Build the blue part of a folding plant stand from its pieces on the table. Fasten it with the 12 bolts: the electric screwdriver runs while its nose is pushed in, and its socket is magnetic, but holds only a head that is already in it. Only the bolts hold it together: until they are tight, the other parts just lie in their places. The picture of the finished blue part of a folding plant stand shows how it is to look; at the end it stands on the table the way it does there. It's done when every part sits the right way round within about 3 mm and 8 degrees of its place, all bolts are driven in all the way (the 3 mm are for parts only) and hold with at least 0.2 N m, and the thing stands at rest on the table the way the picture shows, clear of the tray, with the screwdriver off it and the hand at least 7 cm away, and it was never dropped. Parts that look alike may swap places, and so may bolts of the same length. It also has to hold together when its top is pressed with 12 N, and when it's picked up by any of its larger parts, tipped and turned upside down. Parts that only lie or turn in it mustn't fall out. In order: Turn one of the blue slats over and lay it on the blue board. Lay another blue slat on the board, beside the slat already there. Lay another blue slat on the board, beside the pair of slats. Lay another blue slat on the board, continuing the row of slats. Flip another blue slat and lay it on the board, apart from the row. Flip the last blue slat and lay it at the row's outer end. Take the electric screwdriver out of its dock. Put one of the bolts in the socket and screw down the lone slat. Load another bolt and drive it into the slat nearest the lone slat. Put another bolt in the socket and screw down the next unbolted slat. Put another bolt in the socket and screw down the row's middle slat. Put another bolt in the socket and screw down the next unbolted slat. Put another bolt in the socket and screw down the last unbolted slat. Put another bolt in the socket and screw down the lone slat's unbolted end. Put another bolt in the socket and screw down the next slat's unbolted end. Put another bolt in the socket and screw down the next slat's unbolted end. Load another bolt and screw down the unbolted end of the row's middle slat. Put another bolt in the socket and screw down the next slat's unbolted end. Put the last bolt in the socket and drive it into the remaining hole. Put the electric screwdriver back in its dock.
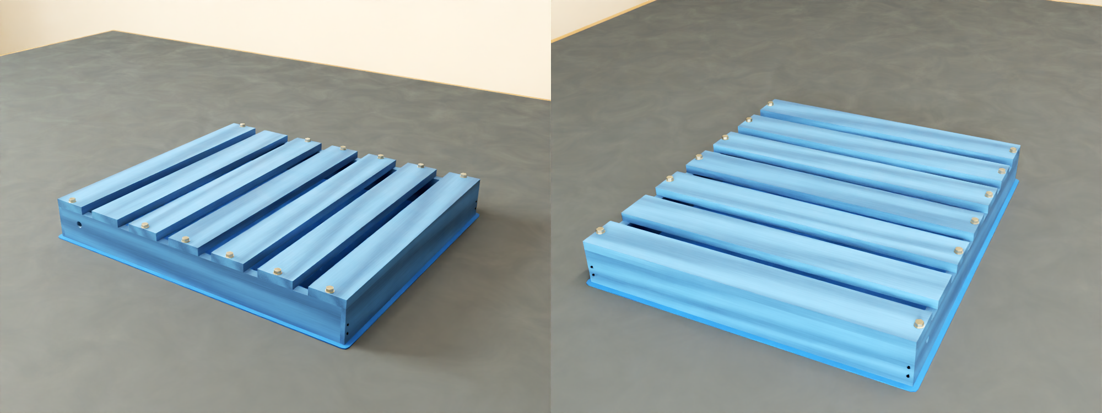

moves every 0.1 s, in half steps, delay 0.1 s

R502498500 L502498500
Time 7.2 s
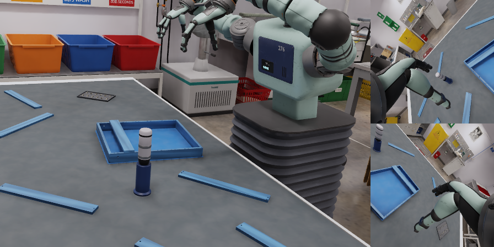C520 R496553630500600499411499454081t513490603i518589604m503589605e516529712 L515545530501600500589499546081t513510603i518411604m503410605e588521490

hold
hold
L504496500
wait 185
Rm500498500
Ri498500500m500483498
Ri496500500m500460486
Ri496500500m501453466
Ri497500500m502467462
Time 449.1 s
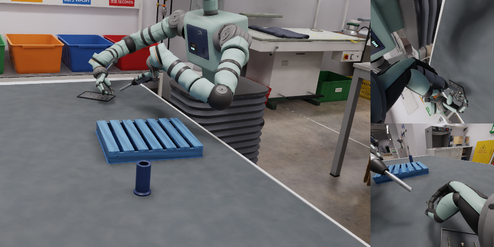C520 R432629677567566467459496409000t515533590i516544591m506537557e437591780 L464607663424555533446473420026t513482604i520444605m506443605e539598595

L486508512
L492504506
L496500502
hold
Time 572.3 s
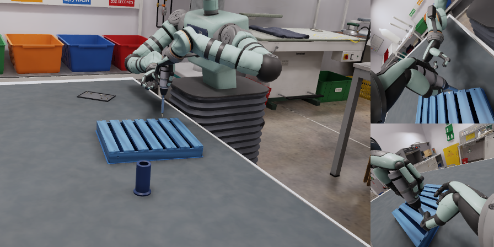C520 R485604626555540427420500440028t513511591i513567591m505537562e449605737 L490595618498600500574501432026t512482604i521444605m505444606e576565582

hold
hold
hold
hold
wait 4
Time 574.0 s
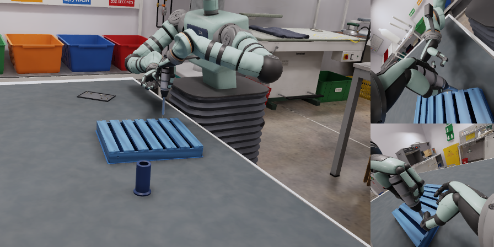C520 R485604626555540427420500440028t513511591i513567591m505537562e449605737 L491597618498600500574501432026t512482604i521444605m505444606e577566583

hold
hold
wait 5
L500500502
L500504502
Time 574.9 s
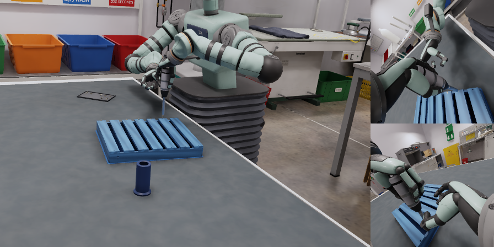C520 R485604626555540427420500440028t513511591i513567591m505537562e449605737 L491597618498600500574501432026t512482604i521444605m505444606e577566583

hold
L502498504t503475492
hold
hold
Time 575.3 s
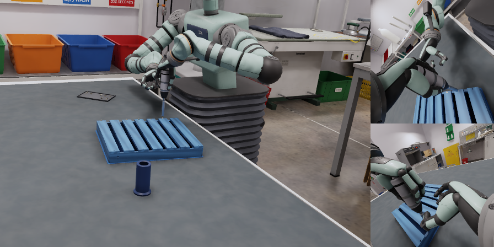C520 R485604626555540427420500440028t513511591i513567591m505537562e449605737 L491598618498600500574501432026t513482604i521444605m505444606e577567583

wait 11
R502496502
R506500498
R510502494 L502496502
R516506486 L502498502
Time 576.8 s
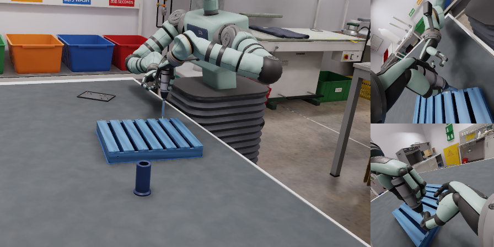C520 R486604625555540427420500440028t513511591i513567591m505537562e450606736 L491598618498600500574501432026t513482604i521444605m505444606e577567583

R522512478e514504476 L502500502
R526514476 L502500502
R524512476 L502500502
R520508480
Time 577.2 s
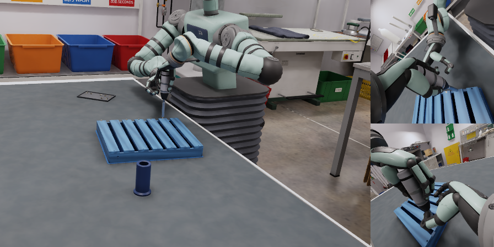C520 R491608619555540427420500440028t513511591i513567591m505537562e454607730 L491599618498600500574501432026t513482604i521444605m505444606e577568583

R514506486 L502498502
R510504492
R506500498 L500496502500498500500
R502498500
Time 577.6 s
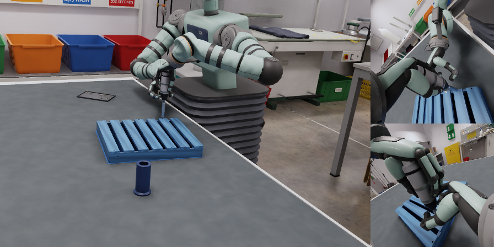C520 R493609617555540427420500440028t513511591i513567591m505537562e457608728 L491600618498600500574502433026t513482604i521444605m505444606e577568583

L502496504500500500500
R502496502
hold
hold
Rt501505499i500496500
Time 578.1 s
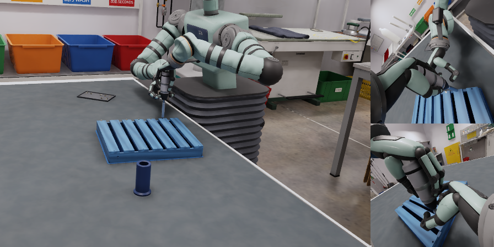C520 R493609617555540427420500440028t513511591i513567591m505537562e457608728 L491600618498600500574502433026t513482604i521444605m505444606e578568583

Rt501506499i500495500
Ri501495500
Ri500495500
Rt500501500i500495500
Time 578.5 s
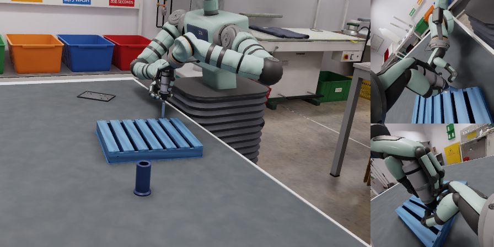C520 R493609617555540427420500440020t514517590i514562591m505537562e457608728 L491600618498600500574502433026t513482604i521444605m505444606e578568583

Ri500495500
Rt500502500i500495500
Rt500504500i500498500
Rt501504500i500501500 Lt503475492
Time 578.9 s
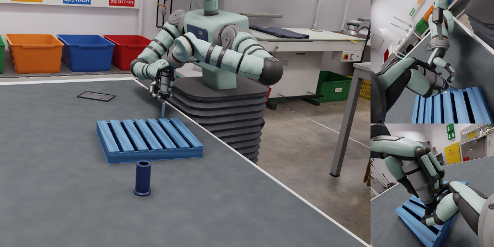C520 R493609617555540427420500440016t514518590i514557592m505537562e457608728 L491600618498600500574502433026t513482604i521444605m505444606e578568583

Rt501504500
Rt500501500i500499500
Rt500503499i501494498
Rt501508497i502489496m500500497
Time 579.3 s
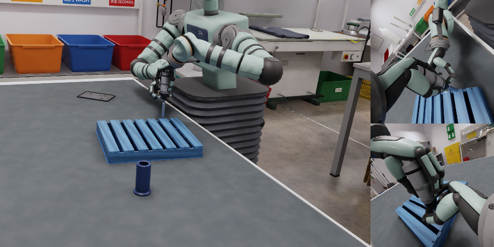C520 R493609617555540427420500440013t514521590i514558592m505537562e457608728 L491600618498600500574502433026t513482604i521444605m505444606e578568583

Rt502513494i503486493
hold
Rt502514495i502486494m500500497
hold
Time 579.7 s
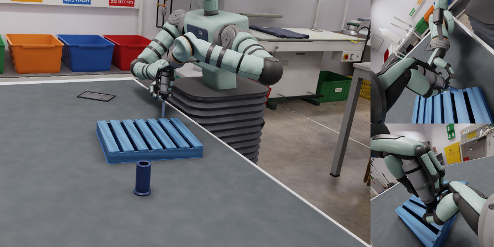C520 R493609616555540427420500440011t514523589i515556591m505537559e457608728 L491599618498600500574502433026t513482604i521444605m505444606e577568583

Rm500500497
Rm500500497
hold
Rm500500498
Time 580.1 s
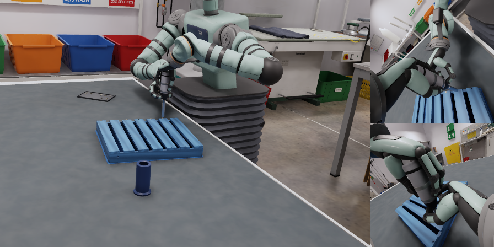C520 R493609617555540427420500440010t514523590i514556591m505537554e457608728 L491599618498600500574502433026t513482604i521444605m505444606e577568583

Rm500501498
L502498502t502481495i498510497m500510496
Ri503486493 Lt501493499i499503499m500503499
Lt500501500i500499500m500499500
Lt500501500i500499500m500499500
Lt500502500i500498500m500498500
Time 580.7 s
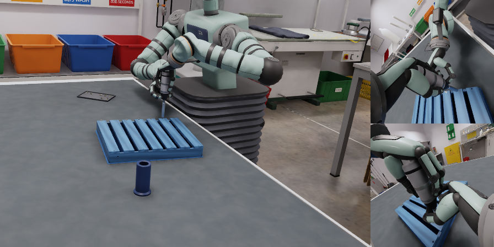C520 R493609617555540427420500440011t514523590i515556592m505538553e457608728 L491600618498600500574502433030t513484604i521442605m505442606e578568583

Lt500502500i500498500m500498500
Lt500505500i500494500m500493500
Lt500503500m500495500
Lt500501500i499497500m500497499
Lt500499500
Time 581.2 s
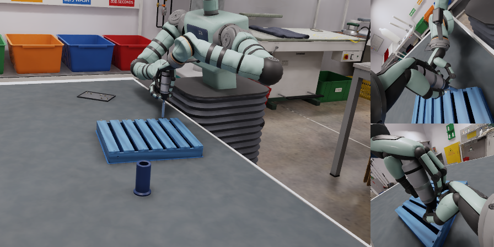C520 R493609617555540427420500440011t514523590i515556592m505538553e457608728 L491600618498600500574502433038t512487604i520436605m505436605e578568583

hold
L500496502t500499500
L500494504
L502494504498500498500
L504496504498500494500
L502500504
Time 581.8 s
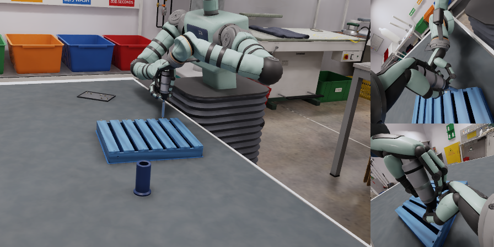C520 R493609617555540427420500440011t514523590i515556592m505538553e457608728 L492599618499600500574501433038t513487604i520436605m505436605e577567583

L500502504
R502498502t503513495 L502504504t500499500
R502500502 L502506504
R502502502 L500506502
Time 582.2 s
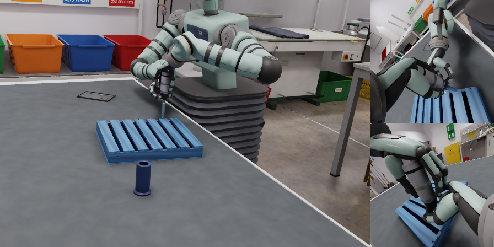C520 R493610617555540427420500440011t514523590i515556591m505538553e457608728 L492600619500600500574500433037t513486604i520436605m505436605e577567583

R500502502 L500508500
R502502500 L502508502
R502500500 L502506502
R502500502 L502506502
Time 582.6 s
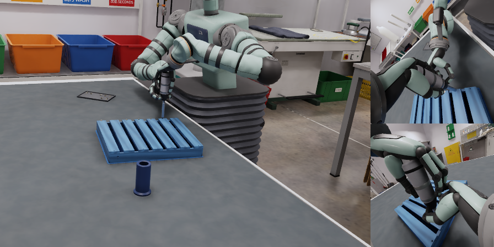C520 R493611617555540427420500440011t515523590i516556591m505538553e457609728 L492601619500600500574500433037t513486604i520436605m505436605e577568583

Li500503500m500502500
Li500506500m500505500
hold
L502504500i500506500m500505500
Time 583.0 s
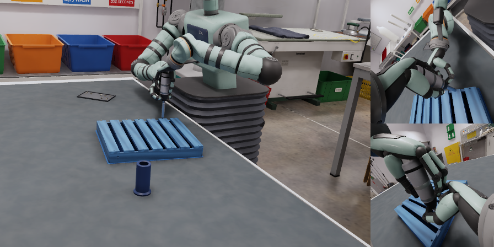C520 R493611617555540427420500440011t515523590i516556591m505538553e458609729 L492601619500600500574500433034t513486604i520440606m505439605e577568583

Li500506500m500505500
Lt500499500i500501500m499500500
Lt501489498i499505498m500504498
Lt501480496i498509497m500508497
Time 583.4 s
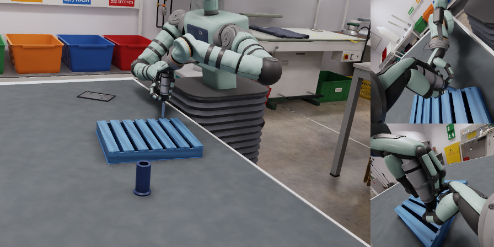C520 R493611617555540427420500440011t515524590i516556591m505538553e458609728 L492601619500600500574500433029t513484604i520443606m505442605e577568583

Lt502475493i498513496m500512496
L502504502i498513496
R502498502 Lt502476493i498515496m499513496
Lm499513495
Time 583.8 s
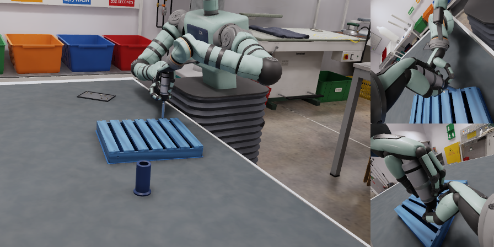C520 R493611617555540427420500440011t515524590i516556591m505538553e458609729 L492601619500600500574500433026t513482604i520444605m505443605e577568583

hold
R502498500 Lt502475492i498514495m500512495
L502506500
hold
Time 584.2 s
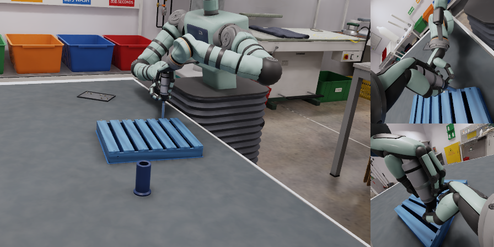C520 R493611617555540427420500440011t515524590i516556591m505538553e458609729 L492601619500600500574500433026t513482604i520444606m505443605e577568583

R502498502
hold
R500498502
hold
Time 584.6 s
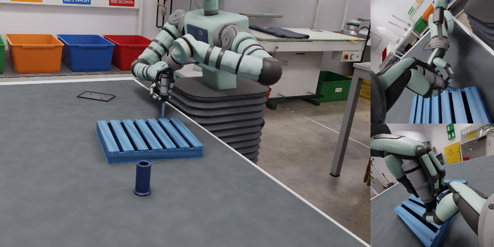C520 R493611617555540427420500440011t515524590i516556591m505538553e458609729 L492602619500600500574500433026t513482604i521444605m505443605e577568583

R502498500
L502506502
hold
R502498502
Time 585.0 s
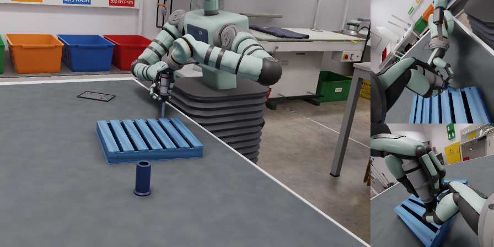C520 R493612617555540427420500440011t515523590i516556591m505538553e458609729 L492602619500600500574500433026t513482604i521444605m505443605e577569583

hold
R502498500
hold
L502506500
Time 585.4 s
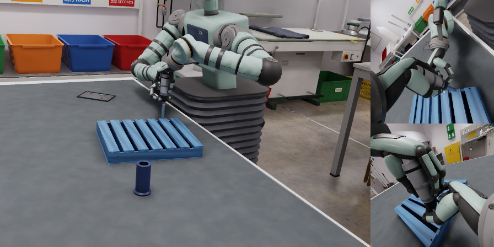C520 R493612617555540427420500440011t515524590i516556591m505538553e458609729 L492602619500600500574500433026t513482604i521444605m505443605e577569583

R502500500
hold
L502506502
hold
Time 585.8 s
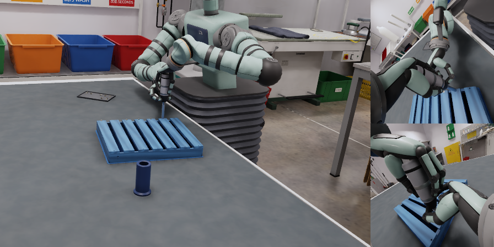C520 R493612617555540427420500440011t515524590i516556591m505538553e458609729 L492602619500600500574500433026t513482604i521444605m505443605e577569583

R502498502
hold
hold
R502498500t503512496 Lt499476492i498515495
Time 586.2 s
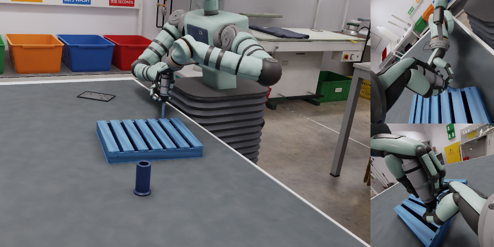C520 R493612617555540427420500440010t514524589i516556592m505538553e458609729 L491602619500600500574500433026t516482604i520444605m505444605e577569583

hold
hold
hold
hold
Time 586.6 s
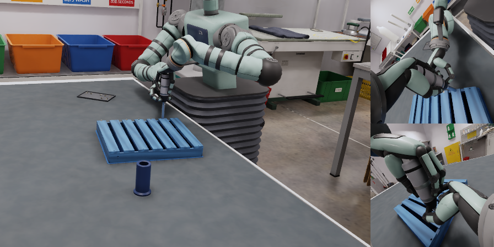C520 R493612617555540427420500440010t515524590i516556591m505538553e458609729 L491602619500600500574500433026t513482604i521444605m505444605e577569583

hold
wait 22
Rt503512496 Lt501475493
hold
hold
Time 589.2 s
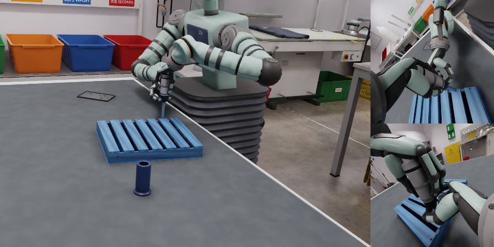C520 R493612617555540427420500440011t515524590i516556591m505538553e458609729 L491602619500600500574500433026t513482604i521445605m505444605e577569583

hold
hold
hold
hold
hold
Li497515495
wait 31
R502496500t502508497i501491496 L502502500
R502494500t500501500i500498500 L502498500
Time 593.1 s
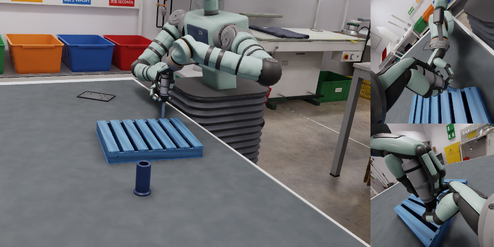C520 R493612617555540427420500440011t516523590i516556591m505538553e458609729 L491602619500600500574500433026t512482604i520445605m505444605e577569583

R500492502t500499500i500501500 L502496502e496506500
R496492508t500499500i500501500 L502496502
R490490516t500498500i500501499e482492510
R480484528500498500500t500497500i500502499 L504500498500500500500
